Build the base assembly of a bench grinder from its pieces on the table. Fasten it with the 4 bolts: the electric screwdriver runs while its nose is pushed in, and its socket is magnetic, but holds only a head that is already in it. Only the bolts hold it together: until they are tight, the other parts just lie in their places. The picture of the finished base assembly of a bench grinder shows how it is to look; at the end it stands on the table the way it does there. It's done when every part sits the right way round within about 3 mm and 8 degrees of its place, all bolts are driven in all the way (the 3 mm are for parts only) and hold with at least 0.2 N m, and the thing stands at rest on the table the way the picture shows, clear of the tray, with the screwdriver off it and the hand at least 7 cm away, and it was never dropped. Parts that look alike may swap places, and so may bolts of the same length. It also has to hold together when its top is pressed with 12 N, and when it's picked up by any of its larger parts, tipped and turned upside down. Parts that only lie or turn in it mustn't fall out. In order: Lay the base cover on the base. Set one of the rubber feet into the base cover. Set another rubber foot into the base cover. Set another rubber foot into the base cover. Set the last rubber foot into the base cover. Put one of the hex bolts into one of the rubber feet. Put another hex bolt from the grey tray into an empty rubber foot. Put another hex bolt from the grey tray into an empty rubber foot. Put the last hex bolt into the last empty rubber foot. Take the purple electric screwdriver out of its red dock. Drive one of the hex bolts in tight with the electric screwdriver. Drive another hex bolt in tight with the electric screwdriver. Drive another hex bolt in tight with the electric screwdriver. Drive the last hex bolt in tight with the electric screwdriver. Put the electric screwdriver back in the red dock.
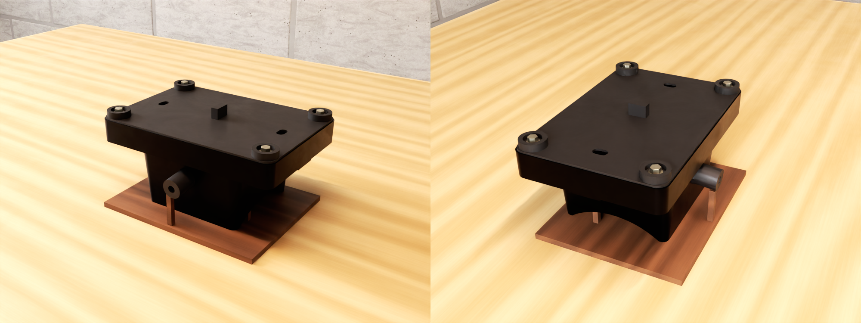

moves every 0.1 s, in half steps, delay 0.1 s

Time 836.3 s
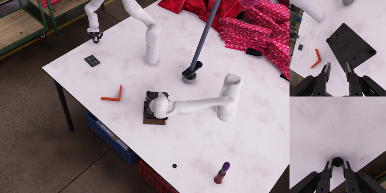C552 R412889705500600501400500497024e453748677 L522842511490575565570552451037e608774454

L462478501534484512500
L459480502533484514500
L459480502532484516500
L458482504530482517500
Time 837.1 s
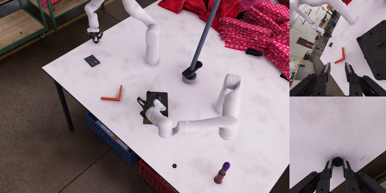C552 R412889705500600500400500497024e453748677 L505834511461538584566575496037e615798443

L463494502527474500500
L462492501528474502500
L461494499527472504500
L460496500526472506500
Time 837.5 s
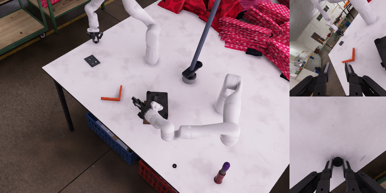C552 R412889705500600500400500497024e453748677 L497833511446522581564573523037e618808440

L462496501526474510500
L465498499523476511500
L473500500517480511500
L482498500512484508500
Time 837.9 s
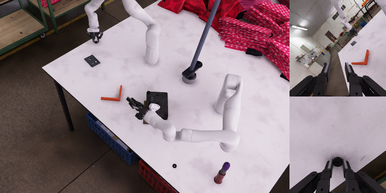C552 R412889705500600500400500497024e453748677 L490832510431505573553571546037e621823438

L491500500
hold
hold
hold
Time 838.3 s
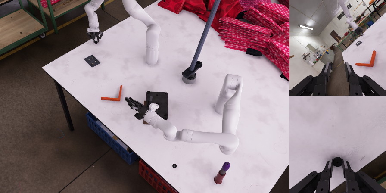C552 R412889705500600501400500497024e453748677 L488832510428501569549571551037e622830438

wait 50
R498496499
R499482497
R503466490498500499500
R511454468493500497500
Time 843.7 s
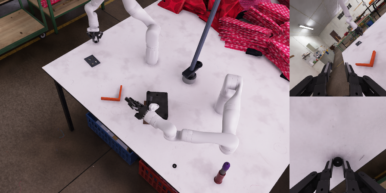C552 R412886704500600500400500497024e454747676 L488832510428501569549571551037e622830438

R522456442487500494500e525472476
R529462416484500492500
R535472404481500489500
R537476400477500487500
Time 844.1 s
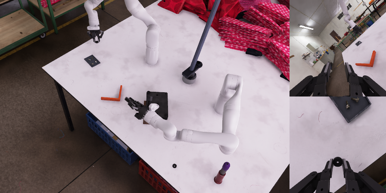C552 R417878691504600491400504497024e459741672 L488832510428501569549571551037e622830438

R535474399477498487500
R537474400477500487500
R535474397479500488500
R535474401479500488500
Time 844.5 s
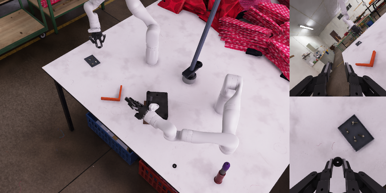C552 R425873670513596477401512496024e463738669 L488832510428501569549571551037e622830438

R536476398478498485500
R537476400478498485500
R535474399479500488500
R537474400479500488500e502496483
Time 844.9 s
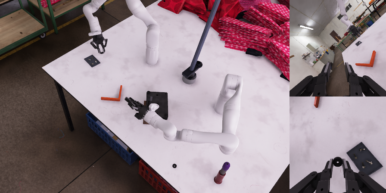C552 R432867649522590463403521492024e464736667 L488832510428501569549571551037e622830438

R537474400480500486500
R536476402480500486500
R536476402480500486500
R536474402478500485500
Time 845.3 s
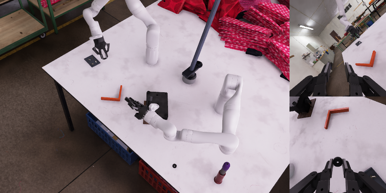C552 R440862629530582452405528489024e465736663 L488832510428501569549571551037e622830438

R536474402478500485500
R535474401480500486500
R535474399480498486500
R536472402480500486500
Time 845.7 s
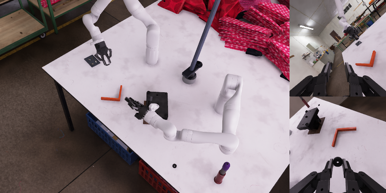C552 R447857607539571441408537484024e463737661 L488832510428501569549571551037e622830438

R535474404481500484500
R536474402481500484500
R536476402481498484500
R537474400480498481500
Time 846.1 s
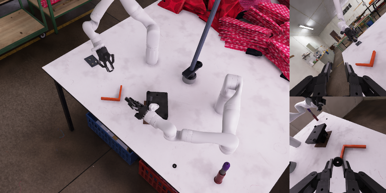C552 R455851587546558433413544478024e459739657 L488832510428501569549571551037e622830438

R535474399480496481500e464532465
R535474401481494480500
R535474401482494478500
R535474401483494476500
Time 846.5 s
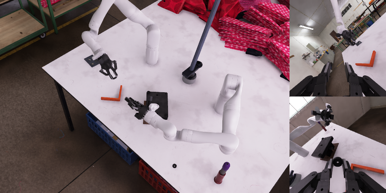C552 R462846566556542428421552468024e453745650 L488832510428501569549571551037e622830438

R535474399485494477500
R535474401485494477500
R535474401485494475500
R535474404488494474500
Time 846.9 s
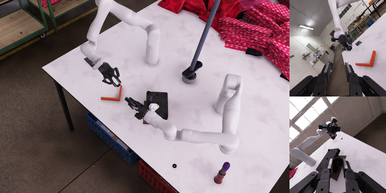C552 R470840545565523428432561458024e445755640 L488832510428501569549571551037e622830438

R535474406488494474500
R531476413489496477500
R528480425493496479500
R520484445496498485500
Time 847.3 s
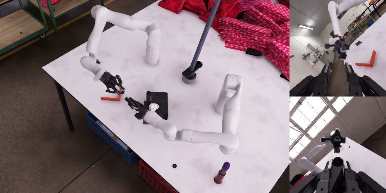C552 R477835526571506430446568451024e439767628 L488832510428501569549571551037e622830438

R512490466497498492500
R503496484497500496500
hold
hold
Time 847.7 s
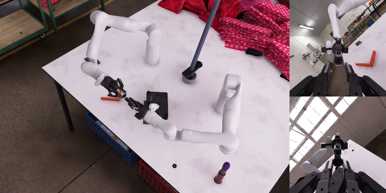C552 R479833520573500431451570449024e438773622 L488832510428501569549571551037e622830438

hold
hold
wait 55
L499500502
L491502509
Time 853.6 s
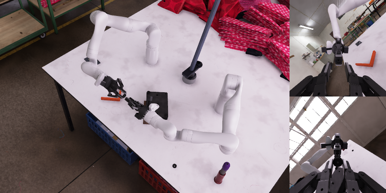C552 R479833520572500431451570449024e438773622 L488832510428501569549571551037e622830438

L484504519
L481504522
L482502518
L486502511
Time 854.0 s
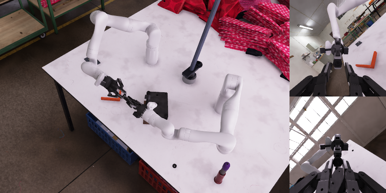C552 R479833520572501431451570449024e438773622 L485832514428501569549571551037e619830439

L491502509
L496500505
hold
hold
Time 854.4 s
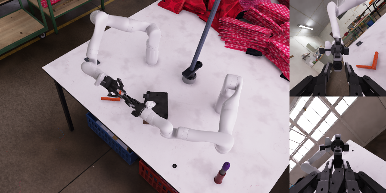C552 R479833520572500431451570449024e438773623 L483833515428501569549571551037e617831440

L500500500500500500482
hold
hold
hold
hold
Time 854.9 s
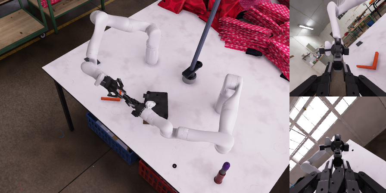C552 R479833520573501431451570449024e438773622 L483832515427500569549571551024e617831440

L500500500500500500493
hold
L500500500500500500504
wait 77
R500500500500500500514
R500500500500500500513
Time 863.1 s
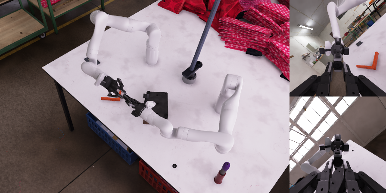C552 R479833520572501431451570449024e438773623 L483832515428501569549571551024e617831440

hold
hold
R497500501
R488500512
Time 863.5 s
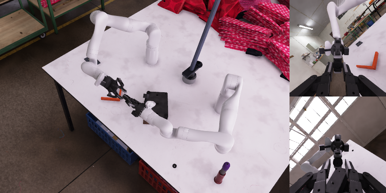C552 R479833520572501431451570449037e438773623 L483833515428501569549571551024e617831440

R474500525 L501500498
R459504543503502504500 L512500490
R454504553505506504503 L525500481499500497500
R452506559510514512503e516450550 L533502478495498487500
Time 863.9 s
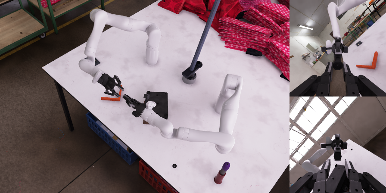C552 R473833526572502430449570450037e437772626 L485833514427501569549571551024e618831440

R460510560517520519497 L535504488490496475500
R465506559520522523500 L533506492486492469500
R465514563524524520494 L532508493483490465500
R463514562526524519500 L534510494483492465500
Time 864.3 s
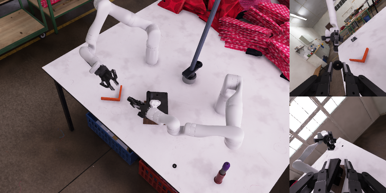C552 R464836539560519422434568467033e443759637 L491834511426518565559565548024e625813438

R463512562527524518500 L534508494484492464500
R465512563529524514500 L534512494483492463500
R465512563530524512500 L532512498482492464500
R467510559531524510503 L530516499482492464500
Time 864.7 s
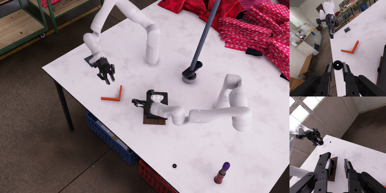C552 R457838552542540419424564492033e455743645 L498836511431544558571553545024e627781445

R463512562532524507497 L529518494482492464500
R465512563531524504500 L529518496482492464500
R465510563532524502500 L529520496481492466500
R468512562531522500500 L526524497481492466500
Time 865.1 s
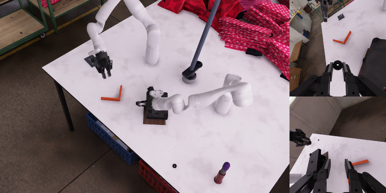C552 R450841565526559424422559520030e470732648 L504840510441566547580540544024e623756462

R467512564532522498500 L526526497479492465500
R467512564532524493500 L526526497479492465500
R466510561530524492500 L526526497479492465500
R465512563529524490500 L525528494479492465500
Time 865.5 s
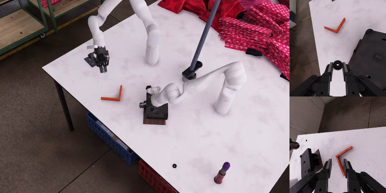C552 R443843579516574435430555545030e480727648 L510846509457584533586526545024e614741480

R468510562528522487497 L527528495477492465500
R468512562529524485500 L527526495476492466500
R468514562528524483500 L523526498478492467500
R469516560526522479500 L521528497476492466500
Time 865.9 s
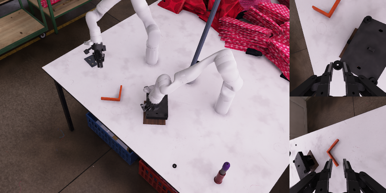C552 R436845592513584448444549567027e483725646 L515851508477596518587512547024e604736495

R468518562523522476500 L517530497475492468500
R470520561521522475500 L512530499480494473500
R468520562518524476497 L504526500484496479500
R467522564517526484500 L502518501491498487500
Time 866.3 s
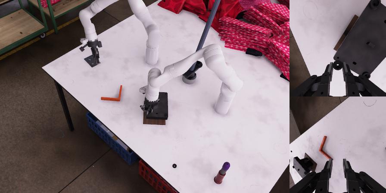C552 R429848605519589459465545582027e477729643 L518857507497600503586501551024e592738506

R464526569515528496496
R459530576515530505500
R455534583517532511500
R455536583516532512500
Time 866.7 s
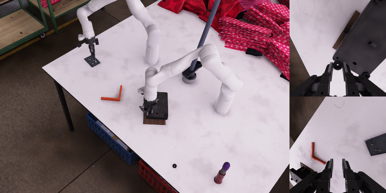C552 R421854620513593465485537592023e472731644 L518858507500600500586500552024e587739508

R455538583518534513500
R455540583519534511500
R457542579520534510497
R459542580521534508500
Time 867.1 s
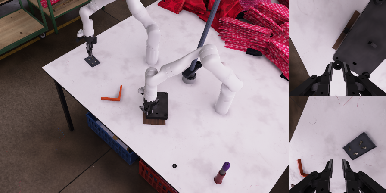C552 R412862637499597475505525597023e471732644 L518858507500600500586500552024e587740508

R460544578521532508506
R462546568521530508500e470526470
R473550551520528505500
R484544528516522503500
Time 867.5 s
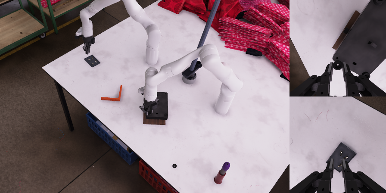C552 R404871652490599490527512596019e465736641 L518858507500600500586500552024e587740508

R495536511510516503500
R500520500505508503500
R501508498
hold
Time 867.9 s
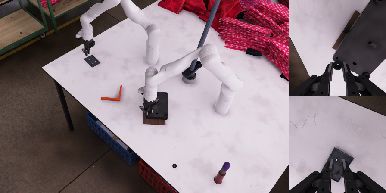C552 R403877655488599498536506593019e461740636 L518858507500600500586500552024e587740508

hold
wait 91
L499502502
L496512505
L494522508
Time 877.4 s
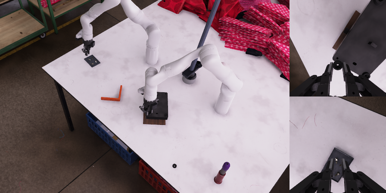C552 R403877655488599498536506593019e461740636 L518858507500600500586500552024e587740508

L495524506
L496516503
L499512502
L500510500
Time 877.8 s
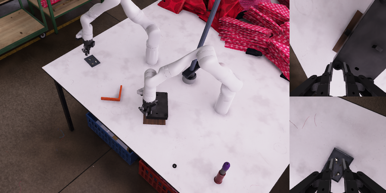C552 R403877655488599498536506593019e461740636 L517863508501600500586500552024e585741508

L500506500
L500506500
hold
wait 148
L500502500500500500514
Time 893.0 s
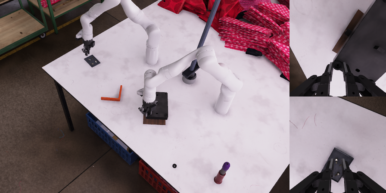C552 R403877655488599498536506593019e461740636 L517864509500600500586500552024e584742508

L500502500500500500513
hold
hold
hold
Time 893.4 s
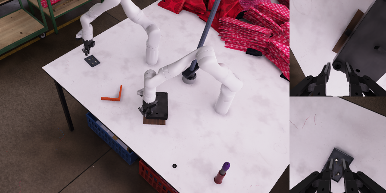C552 R403877655488599498536506593019e461740636 L517864509500600500586500552037e584742508

L501488498
L502472496
L512466475
L530474448
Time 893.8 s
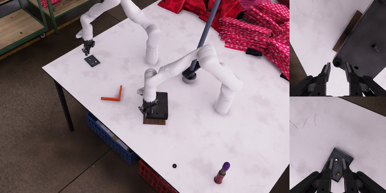C552 R403877655488599498536506593019e461740636 L517860508500600500586500551037e585741508

L546486418
L550494411
L554506406
L553510405
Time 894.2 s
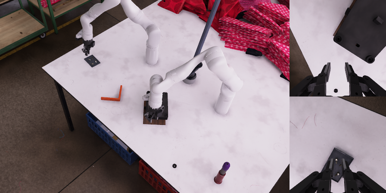C552 R403877655488599498536506593019e461740636 L526858492500600500586500552037e593738502

L551516405
L551524405
L552530407
L552530407
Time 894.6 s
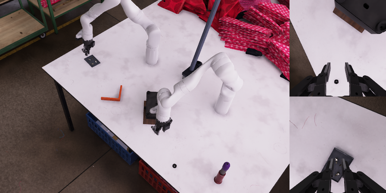C552 R403877655488599498536506593019e461740636 L537862472500600500586500551037e600739493

L549530408
L550530406
L549532408
L552534407
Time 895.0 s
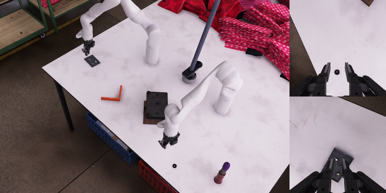C552 R403877655488599498536506593019e461740636 L547868453500600500586500551037e605743483

L545538415
L539544428
L524542454
L513538477
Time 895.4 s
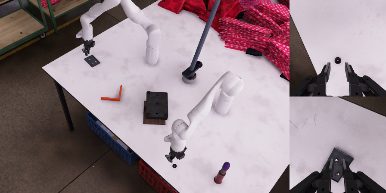C552 R403877655488599498536506593019e461740636 L556877436500600500586500552037e610750472

L502524496
hold
hold
hold
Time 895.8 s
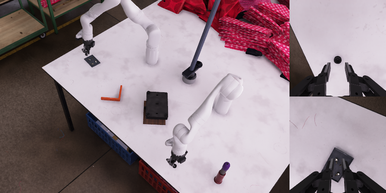C552 R403877655488599498536506593019e461740636 L557881435500600500586500552037e610753469

L500500500
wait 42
L500506500
L501518498
L503530499
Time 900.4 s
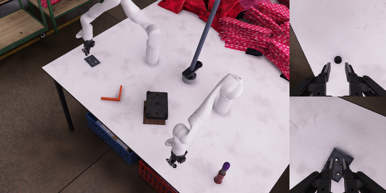C552 R403877655488599498536506593019e461740636 L557881435500600500586500552037e609753469

L503530499
L501524498
L501520498
L500516500
